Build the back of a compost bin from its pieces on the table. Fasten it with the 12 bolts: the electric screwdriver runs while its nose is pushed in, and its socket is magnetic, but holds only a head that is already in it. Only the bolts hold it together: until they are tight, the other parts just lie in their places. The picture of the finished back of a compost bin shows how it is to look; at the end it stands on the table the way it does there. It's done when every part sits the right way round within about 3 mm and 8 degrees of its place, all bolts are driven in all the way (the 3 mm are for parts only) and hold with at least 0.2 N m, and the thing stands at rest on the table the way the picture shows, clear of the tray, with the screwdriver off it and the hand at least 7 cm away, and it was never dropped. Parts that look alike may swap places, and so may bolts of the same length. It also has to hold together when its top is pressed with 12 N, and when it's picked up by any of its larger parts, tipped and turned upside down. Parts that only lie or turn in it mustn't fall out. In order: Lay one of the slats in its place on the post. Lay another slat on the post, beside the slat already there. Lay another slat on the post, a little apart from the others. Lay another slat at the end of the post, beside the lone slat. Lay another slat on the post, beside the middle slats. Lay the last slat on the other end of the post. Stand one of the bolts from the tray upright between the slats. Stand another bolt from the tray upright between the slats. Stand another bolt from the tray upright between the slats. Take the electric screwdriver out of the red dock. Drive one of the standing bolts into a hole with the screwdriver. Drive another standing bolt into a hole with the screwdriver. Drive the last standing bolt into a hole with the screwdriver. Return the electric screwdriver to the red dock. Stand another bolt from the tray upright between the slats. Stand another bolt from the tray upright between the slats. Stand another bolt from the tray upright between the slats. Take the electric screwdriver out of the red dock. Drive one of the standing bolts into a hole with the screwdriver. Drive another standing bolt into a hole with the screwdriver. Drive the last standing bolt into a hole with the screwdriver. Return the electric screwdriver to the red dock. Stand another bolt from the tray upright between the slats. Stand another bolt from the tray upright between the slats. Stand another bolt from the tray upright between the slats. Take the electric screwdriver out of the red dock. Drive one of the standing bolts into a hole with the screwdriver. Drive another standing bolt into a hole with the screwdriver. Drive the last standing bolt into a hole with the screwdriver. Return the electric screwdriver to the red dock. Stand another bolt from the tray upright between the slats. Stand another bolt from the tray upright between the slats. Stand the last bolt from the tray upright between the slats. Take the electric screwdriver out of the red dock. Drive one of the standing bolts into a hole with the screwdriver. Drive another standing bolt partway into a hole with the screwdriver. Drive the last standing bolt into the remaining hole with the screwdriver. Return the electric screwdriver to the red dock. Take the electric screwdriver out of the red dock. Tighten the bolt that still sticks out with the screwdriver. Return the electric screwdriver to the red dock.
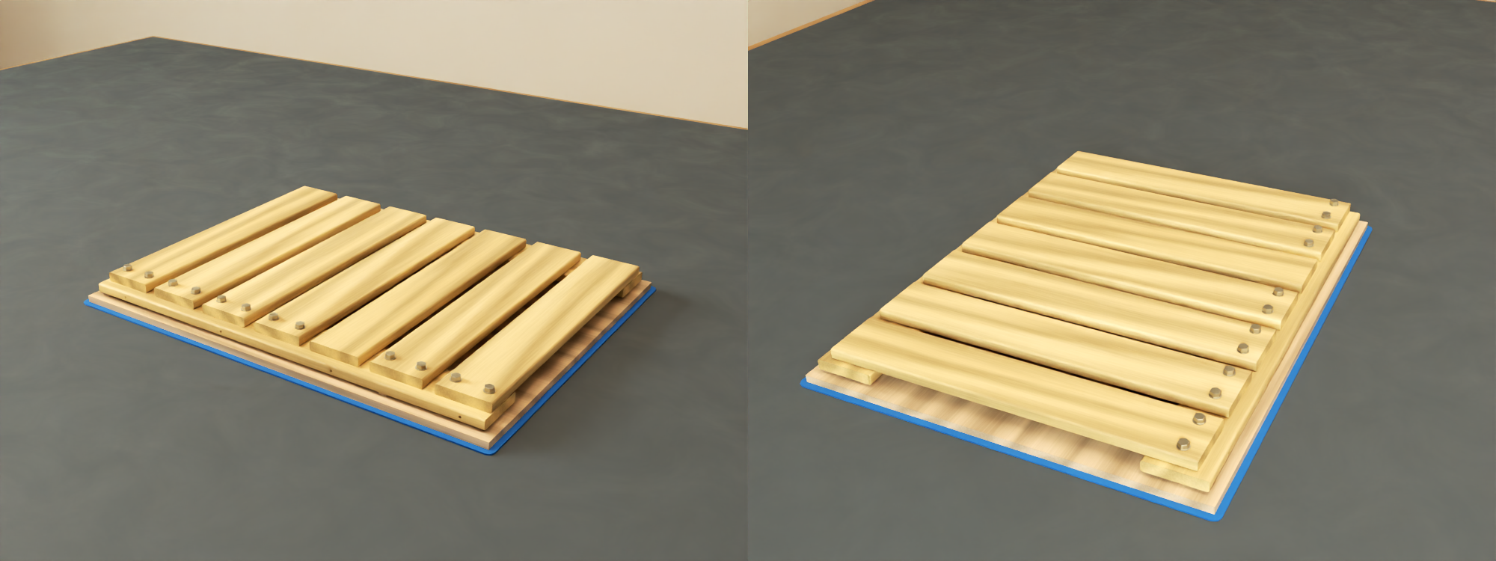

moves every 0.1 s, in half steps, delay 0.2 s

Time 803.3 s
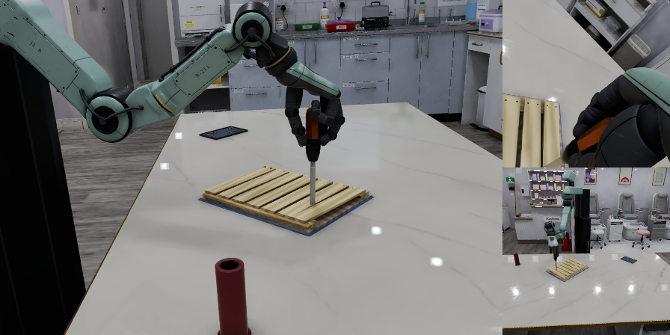C519 R525569502498600500596502527019t519536648i531572649m508577649r486551567e426553505

hold
hold
R499504498
hold
R500506500
R500508500
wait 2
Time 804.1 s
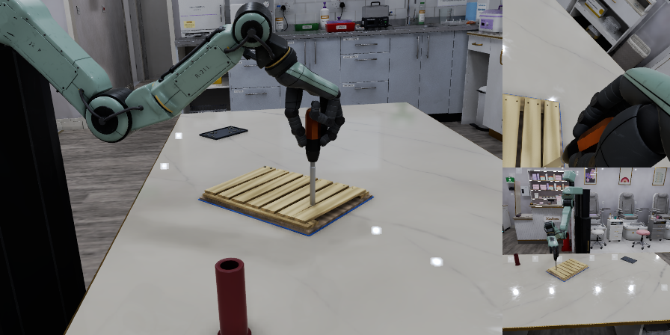C519 R525569502498600500596502527019t519536648i531572649m508577649r486551567e426553505

R500508500t504538484
hold
R500508500
R500508500
R500508500
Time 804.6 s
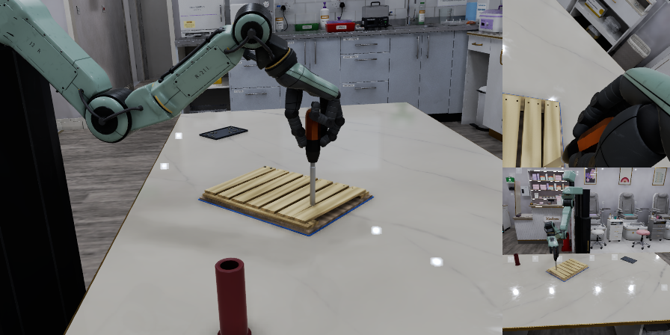C519 R525569502498600500596502527019t519536648i531572649m508577649r486551567e426553505

hold
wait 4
R500500500
R502494503
R505494506
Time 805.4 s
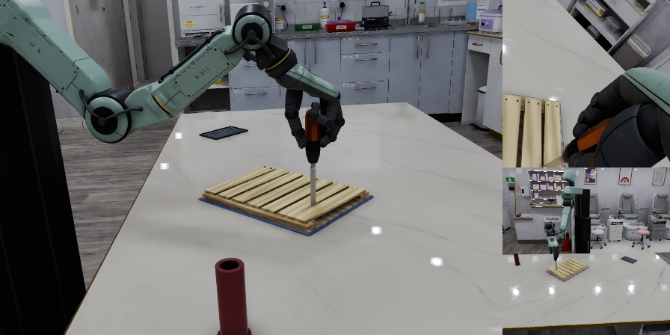C519 R525570502498600500596502527019t519536648i531572649m508576649r486551567e426553505

R508492507t503538484
R505486506
R504480505
R503474500
